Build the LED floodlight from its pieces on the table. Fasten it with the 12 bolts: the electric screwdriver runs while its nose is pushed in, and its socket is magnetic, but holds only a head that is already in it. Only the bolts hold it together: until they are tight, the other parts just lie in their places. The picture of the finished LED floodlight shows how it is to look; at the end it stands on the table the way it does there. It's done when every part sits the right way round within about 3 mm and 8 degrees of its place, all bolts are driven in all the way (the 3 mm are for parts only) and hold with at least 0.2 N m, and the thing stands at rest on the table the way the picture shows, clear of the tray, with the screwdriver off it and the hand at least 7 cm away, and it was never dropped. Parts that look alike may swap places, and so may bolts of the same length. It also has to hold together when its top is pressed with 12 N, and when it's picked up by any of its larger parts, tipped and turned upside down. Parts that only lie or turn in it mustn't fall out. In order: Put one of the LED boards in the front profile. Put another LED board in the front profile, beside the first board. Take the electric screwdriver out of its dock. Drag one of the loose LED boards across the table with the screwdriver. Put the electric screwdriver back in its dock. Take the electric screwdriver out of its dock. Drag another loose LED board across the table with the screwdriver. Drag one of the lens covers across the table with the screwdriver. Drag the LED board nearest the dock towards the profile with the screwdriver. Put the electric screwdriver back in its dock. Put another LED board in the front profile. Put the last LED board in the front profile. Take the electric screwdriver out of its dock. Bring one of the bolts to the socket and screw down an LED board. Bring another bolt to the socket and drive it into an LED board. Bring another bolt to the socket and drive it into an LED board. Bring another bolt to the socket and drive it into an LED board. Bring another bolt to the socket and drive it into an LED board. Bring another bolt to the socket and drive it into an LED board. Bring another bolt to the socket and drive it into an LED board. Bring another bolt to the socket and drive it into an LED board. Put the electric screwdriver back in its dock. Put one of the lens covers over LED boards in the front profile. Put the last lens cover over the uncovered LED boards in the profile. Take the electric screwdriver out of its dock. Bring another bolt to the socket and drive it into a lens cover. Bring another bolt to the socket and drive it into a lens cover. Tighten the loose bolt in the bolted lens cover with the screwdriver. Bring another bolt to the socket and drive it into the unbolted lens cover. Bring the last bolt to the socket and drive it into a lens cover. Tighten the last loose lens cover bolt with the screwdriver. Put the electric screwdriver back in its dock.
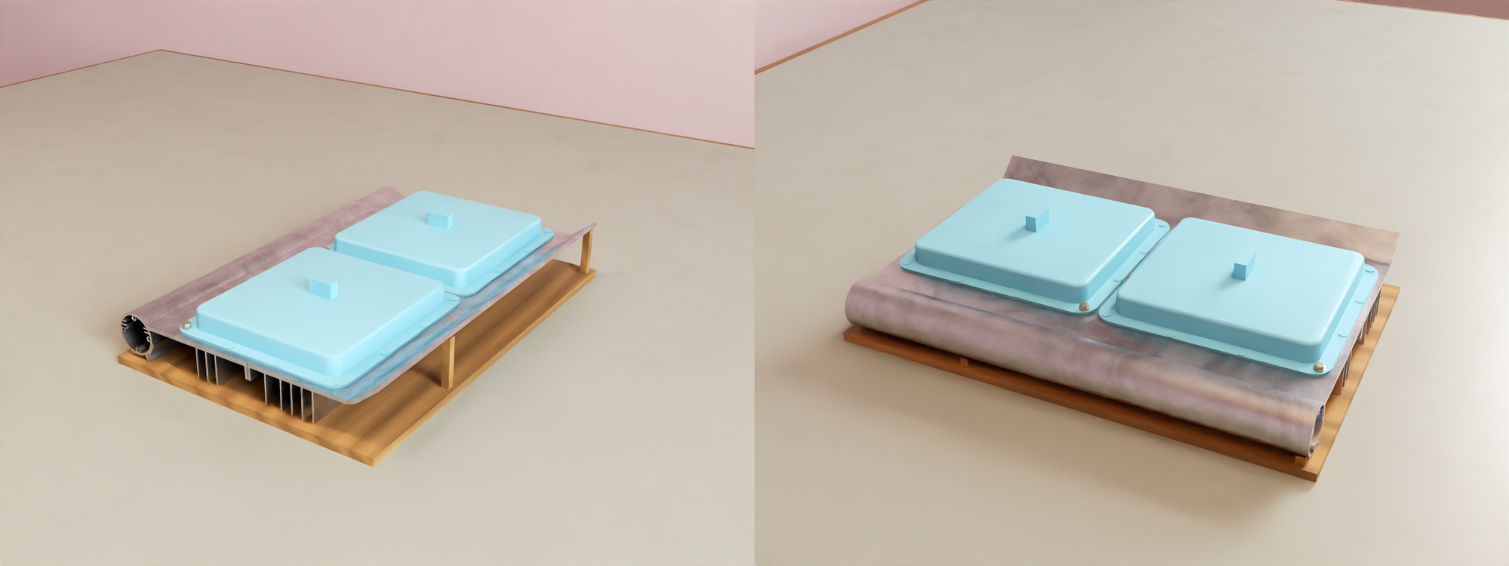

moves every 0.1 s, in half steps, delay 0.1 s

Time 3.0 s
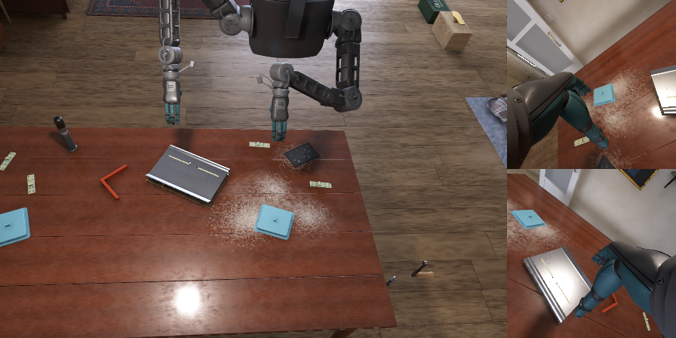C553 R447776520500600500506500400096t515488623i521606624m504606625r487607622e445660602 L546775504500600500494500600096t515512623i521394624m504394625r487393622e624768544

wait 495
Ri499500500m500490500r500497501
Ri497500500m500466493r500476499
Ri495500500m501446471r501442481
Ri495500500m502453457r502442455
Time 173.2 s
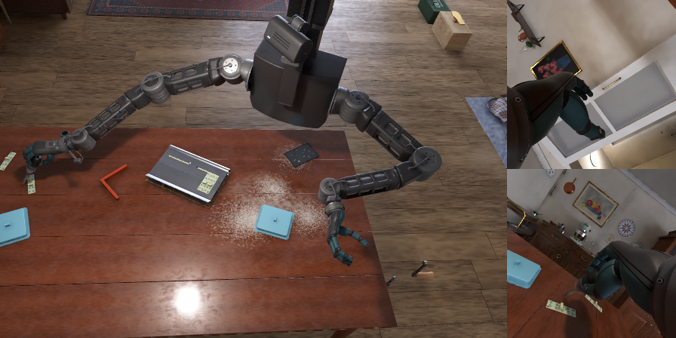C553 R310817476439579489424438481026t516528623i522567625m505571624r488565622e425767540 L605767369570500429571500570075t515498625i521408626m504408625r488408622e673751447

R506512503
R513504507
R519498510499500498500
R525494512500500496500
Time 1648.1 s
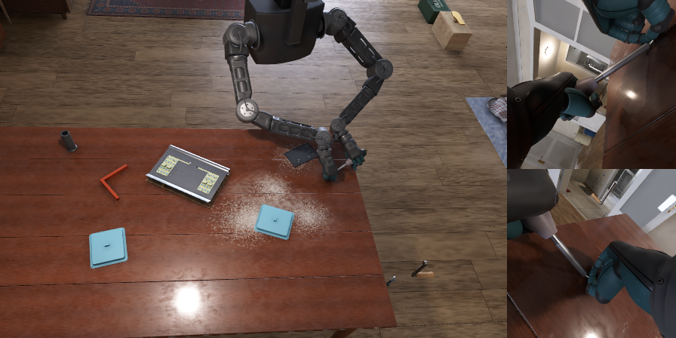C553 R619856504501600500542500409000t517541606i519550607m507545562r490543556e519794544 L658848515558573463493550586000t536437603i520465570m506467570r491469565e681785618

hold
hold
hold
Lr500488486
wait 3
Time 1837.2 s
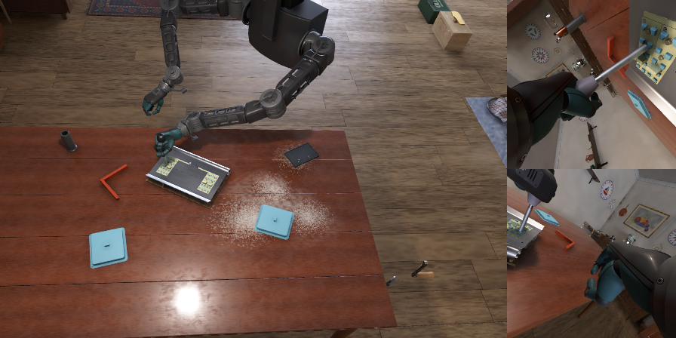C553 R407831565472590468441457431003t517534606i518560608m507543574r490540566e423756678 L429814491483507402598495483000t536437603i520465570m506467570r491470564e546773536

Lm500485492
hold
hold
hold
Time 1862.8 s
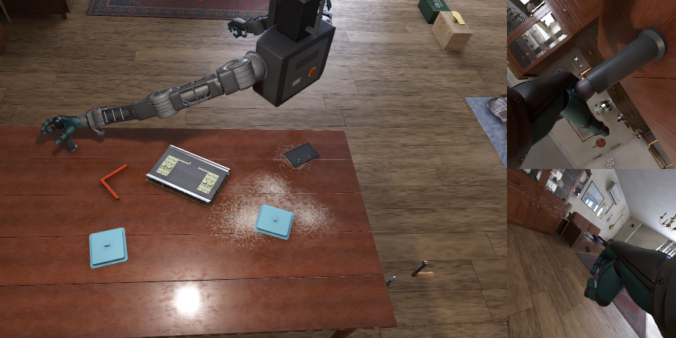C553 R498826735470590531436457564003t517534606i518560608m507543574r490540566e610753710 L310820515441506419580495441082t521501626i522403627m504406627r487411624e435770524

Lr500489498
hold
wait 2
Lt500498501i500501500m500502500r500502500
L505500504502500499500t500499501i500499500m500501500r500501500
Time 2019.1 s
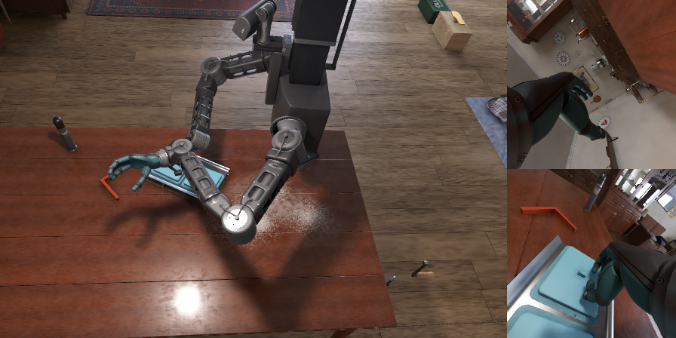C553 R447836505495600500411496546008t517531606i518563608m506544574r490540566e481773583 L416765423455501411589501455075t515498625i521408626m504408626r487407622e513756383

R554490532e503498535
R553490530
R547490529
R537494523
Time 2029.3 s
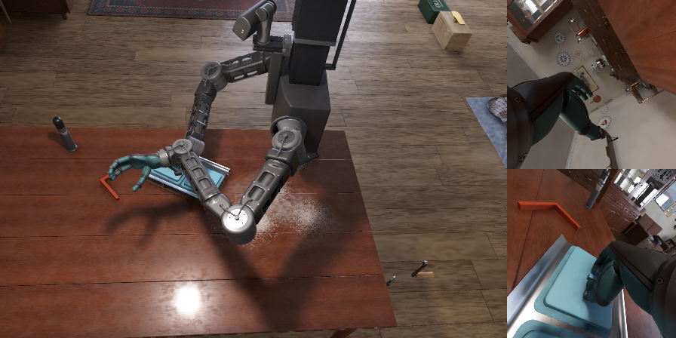C553 R439843501496600503412495548008t517531606i518563608m506544574r490540566e482774575 L416765423455500411589501455075t515498625i521408626m504408626r487407622e513756383

Rt500505500i500495500
R500502500
Ri500495500
Rt500498500i501495500
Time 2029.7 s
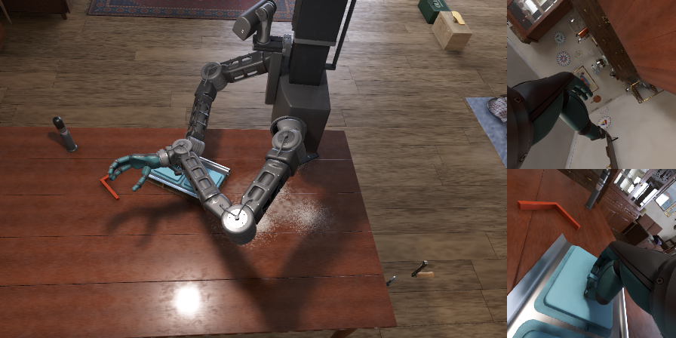C553 R439843501496600503412495548001t517535606i518558608m506544574r490540566e482775575 L416765423455500411589501455075t515498625i521408626m504408626r487407622e513756383

Rt500497500i501495500
Ri500495500
Rt500501500i500499499
Rt501505499i501497498m500500498r500500498
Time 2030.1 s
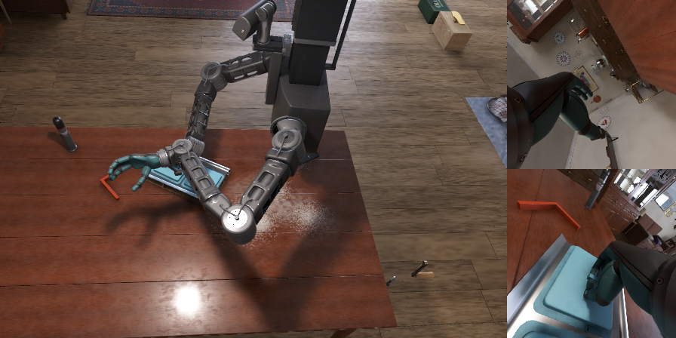C553 R439843502496600503413495548001t517532606i519553608m507544574r490540566e482775575 L416765423455500411589501455075t515498625i521408626m504408626r487407622e513756383

Rt501505498m500500497r500500497
Rm500500497r500500497
Rt500504498i500496498m500500497r500500497
Rt500504499m500500497r500500497
Rm500500497
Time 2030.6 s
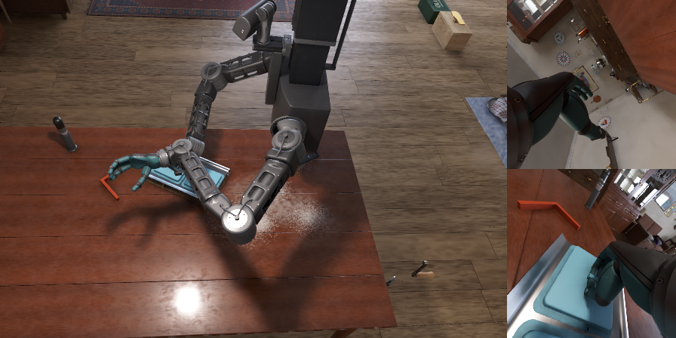C553 R439843501496600503412495548000t518535606i519553607m507544570r490540561e482775575 L416765423455500411589501455075t515498625i521408626m504408626r487407622e513756383

Rm500500497r500501497
Rm500500497
Rm500500497
Rm500501498r500501499
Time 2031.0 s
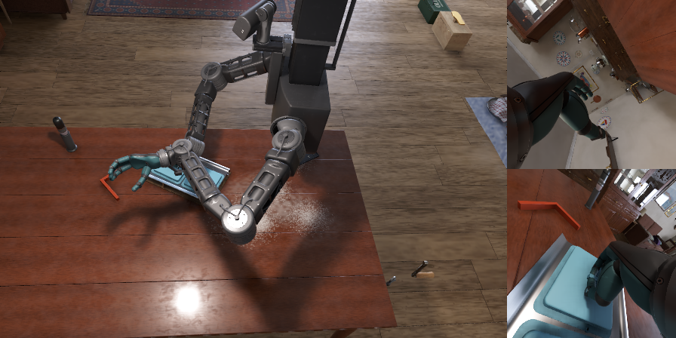C553 R439843501496600503412495548000t518535606i519553608m507544566r490541558e482775575 L416765423455500411589501455075t515498625i521408626m504408626r487407622e513756383

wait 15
Rt500504498
hold
hold
hold
hold
hold
hold
hold
hold
hold
hold
hold
hold
hold
R500500500
R502500499500498500500
R501500497500496500500
R500500496500494500500
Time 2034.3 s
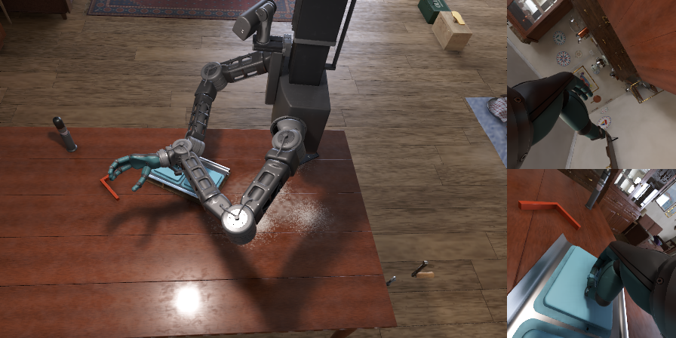C553 R439843501496600503412495547000t517535606i519553608m507545565r490542557e482775575 L416765423455500411589501455075t515498625i521408626m504408626r487407622e513756383

hold
R502500499500498500500
R502502499
hold
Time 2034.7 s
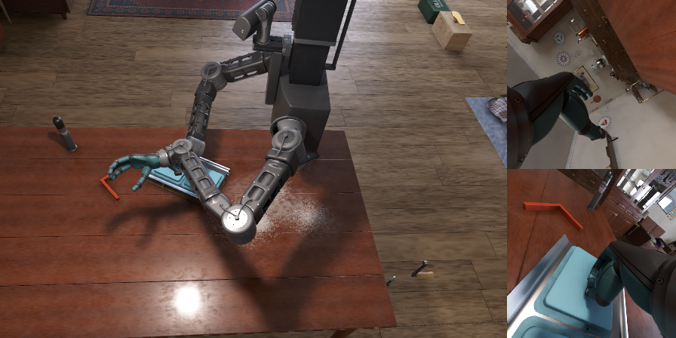C553 R439843501496600503411495545000t517535606i519553607m507545565r490542557e482774575 L416765423455500411589501455075t515498625i521408626m504408626r487407622e513756383

hold
R500502500
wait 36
Rt501504499
hold
hold
hold
hold
hold
hold
hold
Rt501504498
Ri501497499
hold
hold
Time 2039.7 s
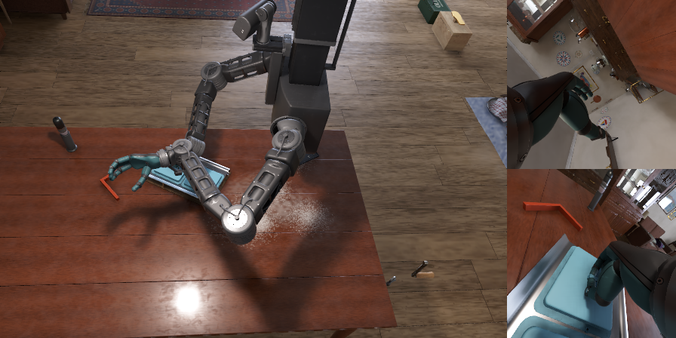C553 R439843501496600503411495545000t518535606i520553608m507545565r490542557e482774575 L416765423455501411589501455075t515498625i521408626m504408626r487407622e513756383

Ri500496498
hold
hold
hold
hold
hold
hold
hold
hold
hold
hold
hold
hold
hold
hold
Rt501504499
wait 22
Rt500502500i500498499
Rt499500500i500499500
Rt500498500i500502500
Rt500494501i499507500
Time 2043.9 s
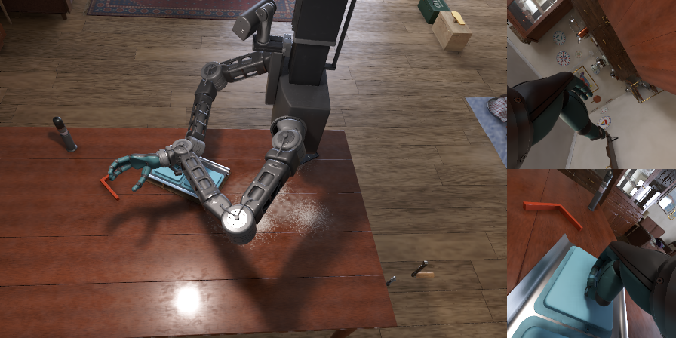C553 R439843501496600503411495545000t517535606i519552608m507545565r490542557e482775575 L416765423455500411589501455075t515498625i521408626m504408626r487407622e513756383

Rt501492501i499511500m500499504r500499504
Rt501495500m500500506r500499505
Rm500500506r500499506
Rm500499505r500499505
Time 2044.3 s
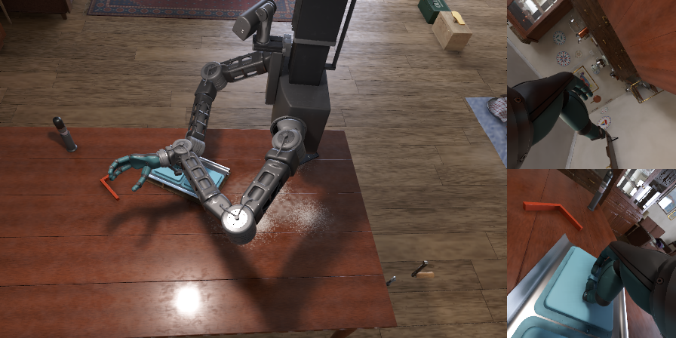C553 R439843501496600503411495545010t518529606i518562608m507544568r490541561e482774575 L416765423455500411589501455075t515498625i521408626m504408626r487407622e513756383

R501492502
R502476504
R512466509t500502500m500500501
R531472520
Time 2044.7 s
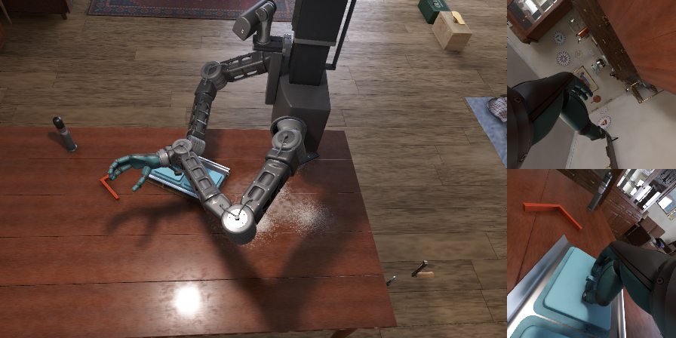C553 R440840501496600502411495545010t518528606i518564608m507543573r490540566e481773577 L416765423455500411589501455075t515498625i521408626m504408626r487407622e513756383

R547480527e498492535
R553486530
R554488532
R556488531
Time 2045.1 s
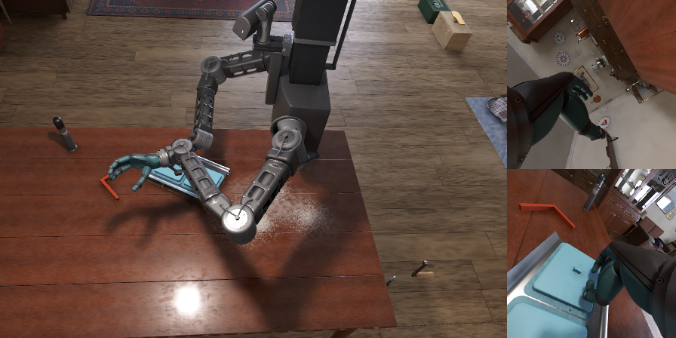C553 R449836507495600502411495545008t518530606i518564608m507543574r490540566e481773585 L416765423455501411589501455075t515498625i521408626m504408626r487407622e513756383

R552488529
R546490525e503496526
R530494518
R514496509
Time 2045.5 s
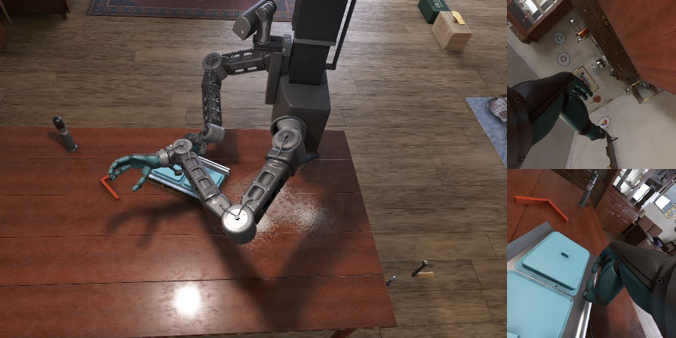C553 R459833513495600502411495545008t518530606i518564608m507543574r490540566e482773590 L416765423455501411589501455075t515498625i521408626m504408626r487407622e513756383

hold
hold
hold
hold
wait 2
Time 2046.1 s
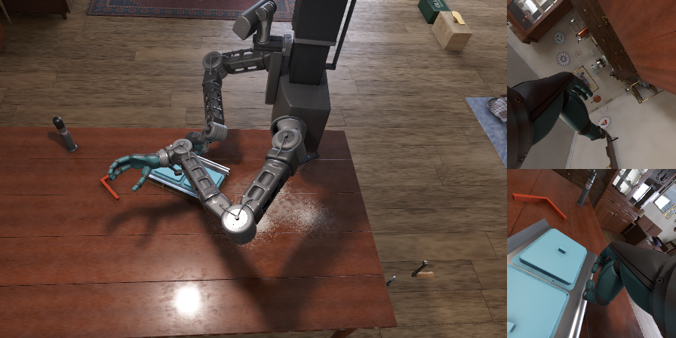C553 R461833514496600503411495545008t518530606i518564608m507543574r490540566e482772591 L416765423455500411589501455075t515498625i521408626m504408626r487407622e513756383

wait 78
R496492500
R492476502
R469466514493496499500
R436470533481490499500
R415480553479486502500e516470593
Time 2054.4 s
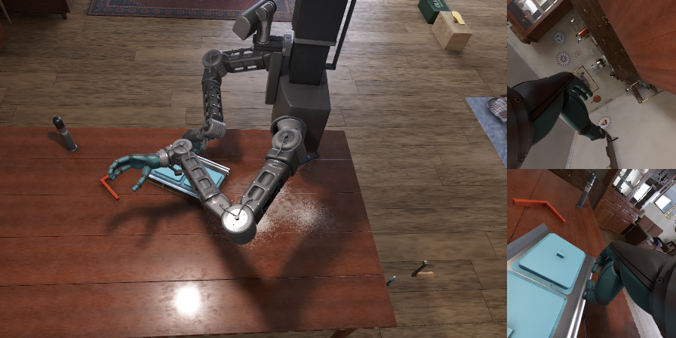C553 R458829514496600501410496544008t518530606i518564608m507543574r490540566e482770594 L416765423455500411589501455075t515498625i521408626m504408626r487407622e513756383

R414494567481486508500
R417502574485486510500
R424500582490486515500e539480584
R430498588496486518500
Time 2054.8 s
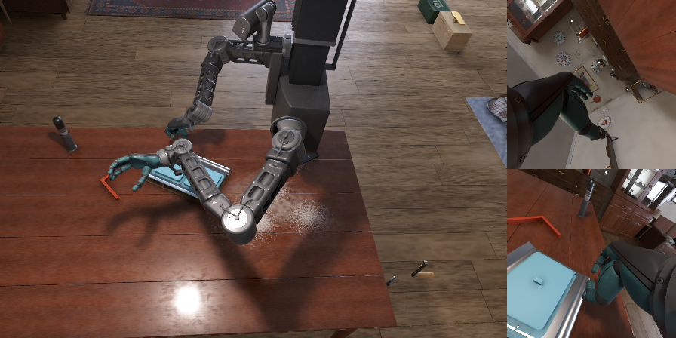C553 R438827529492599486406497534008t518530606i518564608m507543574r490540566e489764617 L416765423455500411589501455075t515498625i521408626m504408626r487407622e513756383

R437500593501486518500
R443504597506488519500e544484565
R448502601509488520500
R452492601511488521500
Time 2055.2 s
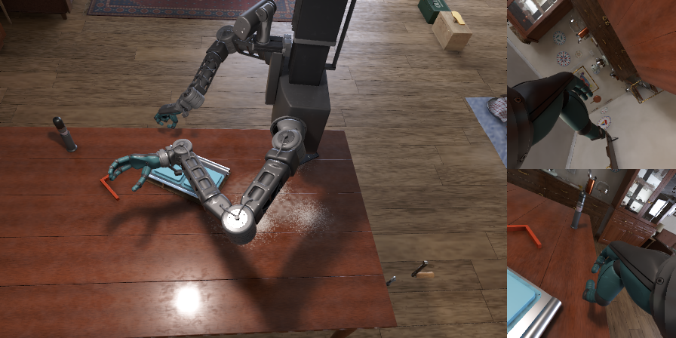C553 R425827547481597486404485525008t518530606i518564608m507543574r490540566e496762628 L416765423455501411589501455075t515498625i521408626m504408626r487407622e513756383

R459486602513488520500e548480551
R467480600516488521500
R474474598520488521500
R482478585520488516500
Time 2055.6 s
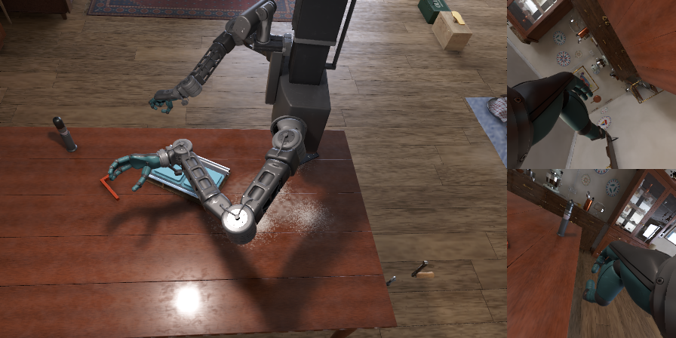C553 R415823572466594494407466512008t518530606i518564608m507543574r490540566e509757641 L416765423455501411589501455075t515498625i521408626m504408626r487407622e513755383

R488480566517490514500
R491486541509494509500
R496494518
Re498492501
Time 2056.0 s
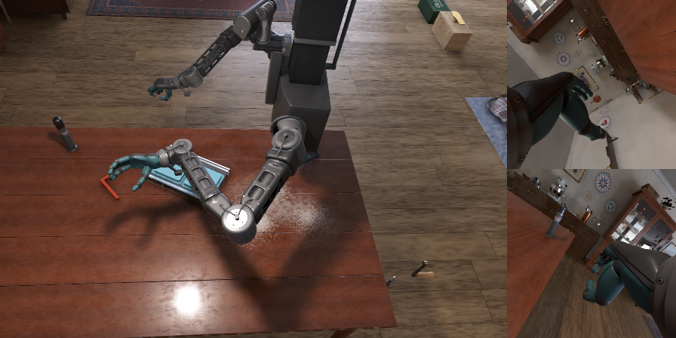C553 R412819584458591501409458502008t518530606i518564608m507543574r490540566e515755646 L416765423455501411589501455075t515498625i521408626m504408626r487407622e513755383

hold
R499498498
hold
hold
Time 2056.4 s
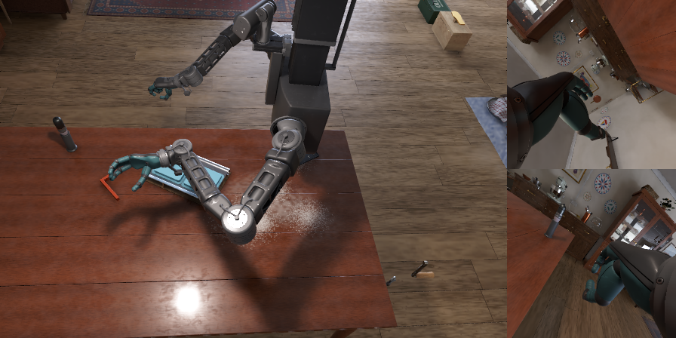C553 R412819584458591501409458503008t518530606i518564608m507543574r490540566e514754645 L416765423455500411589501455075t515498625i521408626m504408626r487407622e513756383

hold
B500500498
B500498492
B500495482
B501491470
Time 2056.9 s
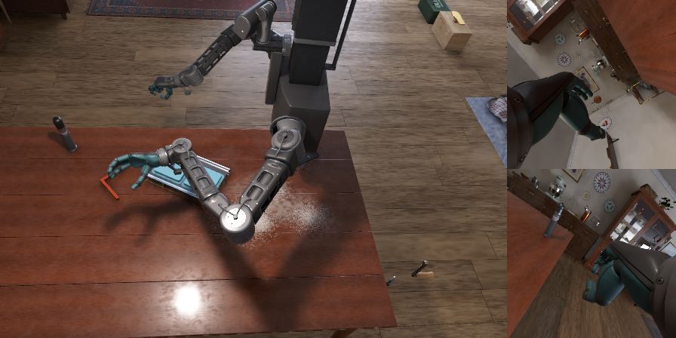C553 R414819589458591502409458505008t518530606i518564608m507543574r490540566e518754648 L414764427453500412588501453075t515498625i521408626m504408626r487407622e510756385

B502488459
B502485450
B503483442
B505481435
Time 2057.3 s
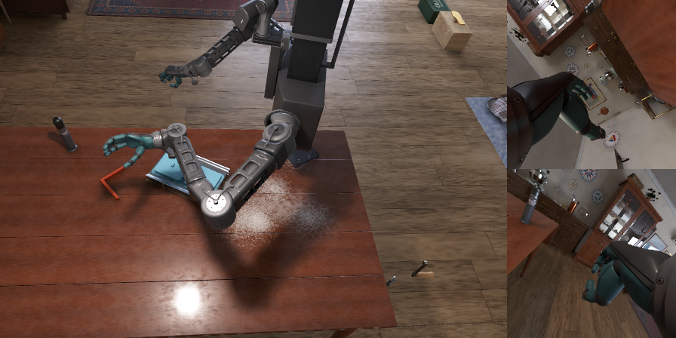C553 R424819612459591507411458516008t518530606i518564608m507543574r490540566e531754656 L404765452443500418582501443075t515498625i521408626m504408626r487407622e497756396

B506479429
B507477424
B508477421
B510478420
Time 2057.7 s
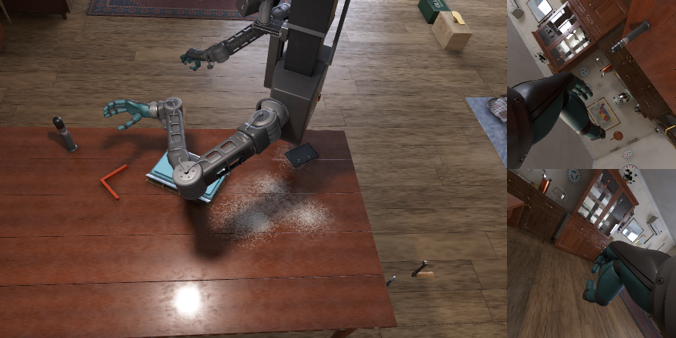C553 R450819655462591517417458537008t518530606i518564608m507543574r490540566e568754672 L392765504424501435565501424075t515498625i521408626m504408626r487407622e465756430

B512479421
B512480424
B513481427
B513484432
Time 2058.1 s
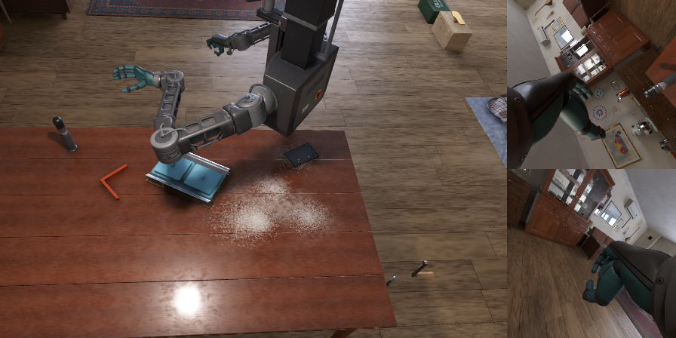C553 R481819688467591526428458555008t518530606i518564608m507543574r490540566e599754678 L389765555411501454546501411075t515498625i521408626m504408626r487407622e444756466

B512486439
B511489447
B509491455
B507493465
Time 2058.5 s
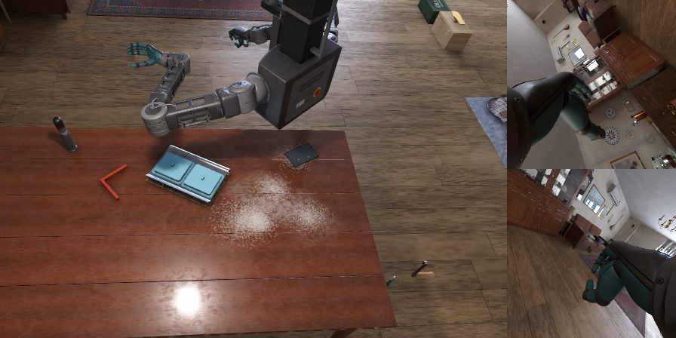C553 R503819705471591530437458565008t518530606i518564608m507543574r490540566e616754678 L393765587405501467533501405075t515498625i521408626m504408626r487407622e435756488

B505496476
B503498488
hold
hold
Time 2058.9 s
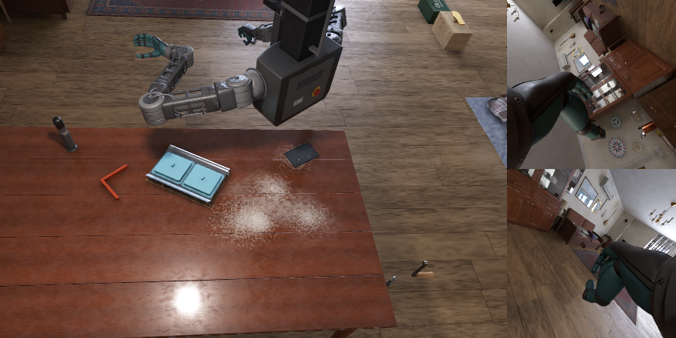C553 R512819711473591532441458569008t518530606i518564608m507543574r490540566e626754676 L395765600404500473527501404075t515498625i521408626m504408626r487407622e430756502

hold
hold
hold
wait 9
L489496506503500501500
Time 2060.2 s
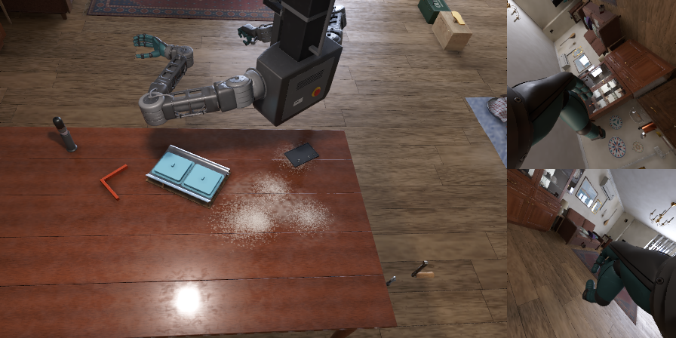C553 R512819711473591532441458569008t518530606i518564608m507543574r490540566e626754676 L395765600404500473527501404075t515498625i521408626m504408626r487407622e430756501

L472490515509500504500
L447484520514496509500
L423484521516494509500
L408494511518492508500
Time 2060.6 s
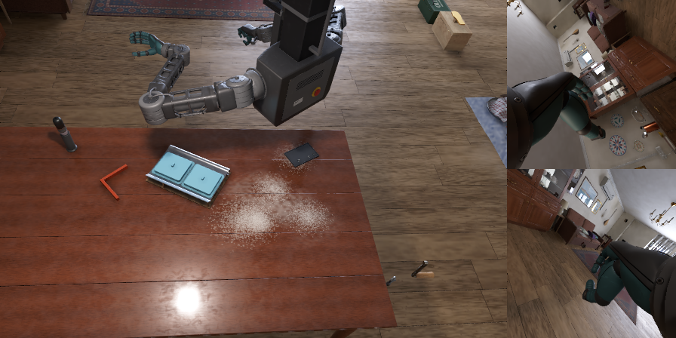C553 R512819711473591532441458569008t518530606i518564608m507543574r490540566e626754676 L389763602404499472528507404075t515498625i521408626m504408626r487407622e430756503

L402508496515490508500
L406520478512488505500
L412530464508486502500e501502497
L418538453503486501500
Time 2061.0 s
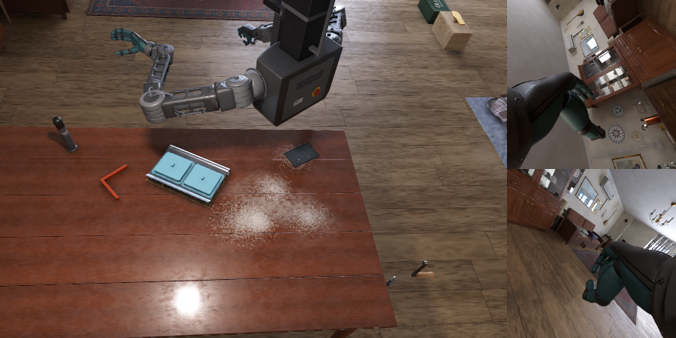C553 R512819711473591532441458569008t518530606i518564608m507543574r490540566e626754676 L367764601407498463536520409075t515498625i521408626m504408626r487407622e430759506

L424546448500486500500
L433554443499486498500
L443556440499486498500
L449558439498488496500
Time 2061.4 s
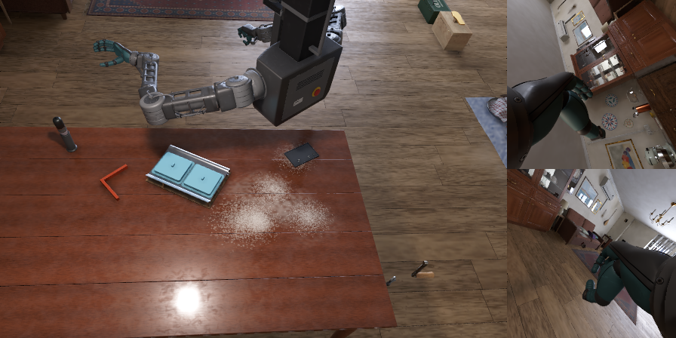C553 R512819711473591532441458569008t518530606i518564608m507543574r490540566e626754676 L351775589412498453546520413075t515498625i521408626m504408626r487407622e431761505

L452562437495488496500
L458562434495488496500e502504492
L461562432494488494500
L466562430494488494500
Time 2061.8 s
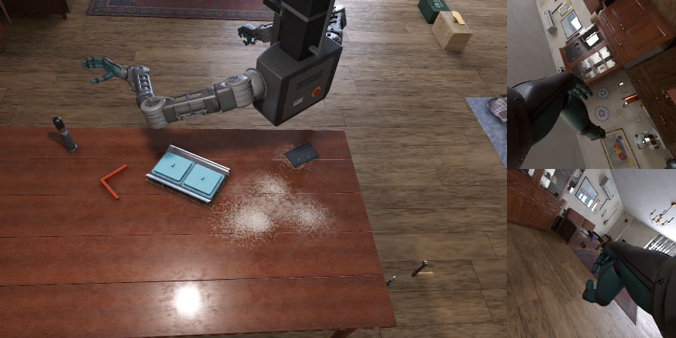C553 R512819711473591532441458569008t518530606i518564608m507543574r490540566e626754676 L343786576416499446553517417075t515498625i521408626m504408626r487407622e431762503

L472566427494488494500
L476566427493488492500
L480566425492488493500
L484564424492488493500
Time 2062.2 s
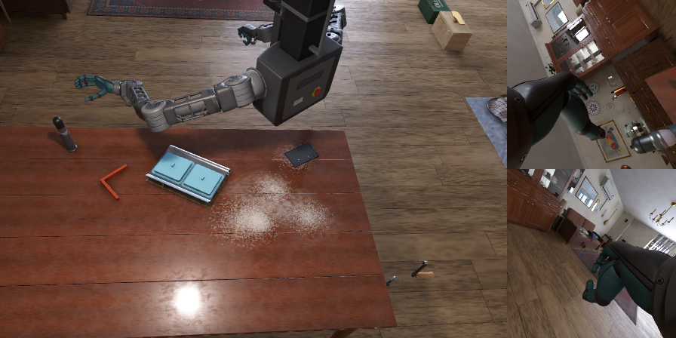C553 R512819711473591532441458569008t518530606i518564608m507543574r490540566e626754676 L336802558422500438562510422075t515498625i521408626m504408626r487407622e433765499

L487562425492490493500
L488562431493490492500
L486562437494492494500
L481548449497496495500
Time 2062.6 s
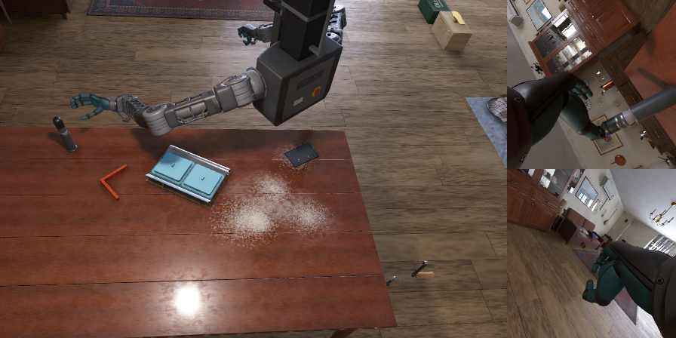C553 R512819711473591532441458569008t518530606i518564608m507543574r490540566e626754676 L333814544426500432568503426075t515498625i521408626m504408626r487407622e434767497

L474526460498498496500
L475508475
L488500491
Le496494502
